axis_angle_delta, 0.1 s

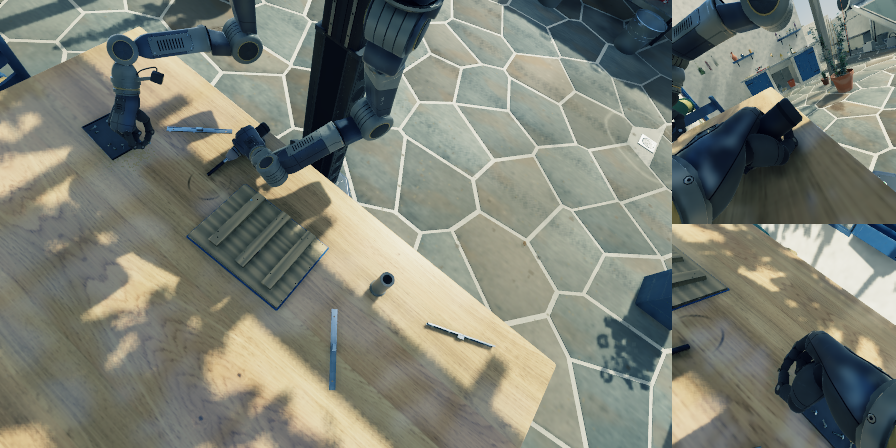R 443 -231 55, -10 24 -97, 95 32 -2, 0, tips 18 39 106, 19 52 108, 7 45 62, -10 43 56, -22 42 51. L 195 -80 -10, -32 -39 -86, 11 89 -44, 0, tips 36 -63 103, 20 -35 71, 5 -34 71, -9 -29 67, -21 -28 66. Base. Camera 665 458 907, -42 -15 -89, -63 76 17

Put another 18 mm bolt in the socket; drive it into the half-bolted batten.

right position: -1.1 4.3 -0.1; rotation: 0.09 0.03 1.00 16.6; thumb: 0.1 0.7 -0.4; index: 0.1 -0.6 -0.4; middle: 0.0 0.0 0.0; ring: 0.0 0.0 0.0; little: 0.0 0.0 0.0
left position: 0.0 0.1 -0.1; rotation: 0.33 0.93 0.15 0.7; thumb: -0.2 -0.3 -0.1; index: 0.2 -0.8 -1.5; middle: 0.1 -0.8 -1.4; ring: -0.1 -1.2 -1.2; little: -0.1 -1.2 -2.0
base: 0.0 0.0 0.0
